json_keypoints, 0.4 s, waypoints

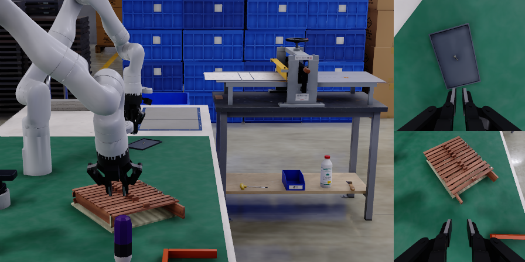R 415 -317 171, 0 50 -87, 100 0 0, 28. L 373 652 85, 0 -2 -100, 71 -71 1, 11. Camera 585 -1731 669, 2 97 -24, 100 -2 0
{"right": {"points": [415.5, -376.8, 274.8, 391.4, -316.7, 171.0, 439.5, -316.7, 170.9]}, "left": {"points": [372.6, 654.2, 204.7, 383.8, 641.3, 84.9, 361.8, 663.2, 84.5]}}

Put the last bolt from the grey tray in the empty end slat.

{"right": {"points": [415.7, -376.8, 274.8, 391.5, -316.7, 171.0, 439.6, -316.7, 170.9]}, "left": {"points": [368.8, 654.3, 195.5, 380.2, 643.5, 75.6, 357.9, 665.0, 75.5]}}
